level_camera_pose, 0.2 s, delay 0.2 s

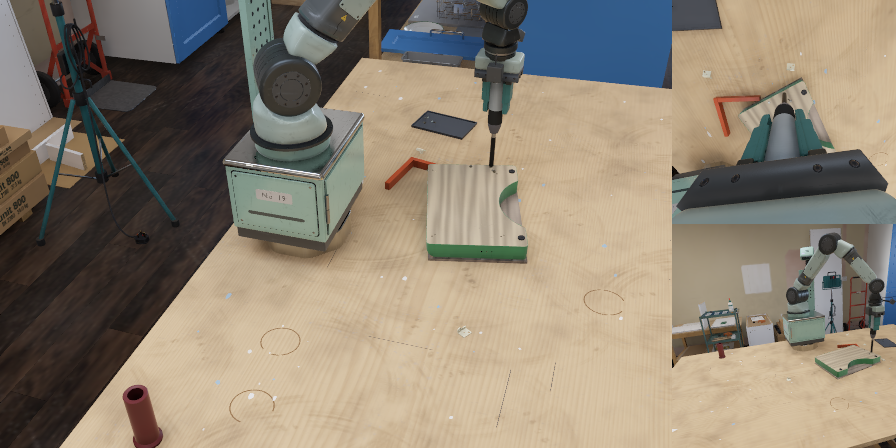R 319 789 1520, 2 100 3, 91 0 -41, 32. Camera 1749, -3 58 81, 100 5 0
R580697630502600503591500459032

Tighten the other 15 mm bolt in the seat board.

R580698630502600503591500459000
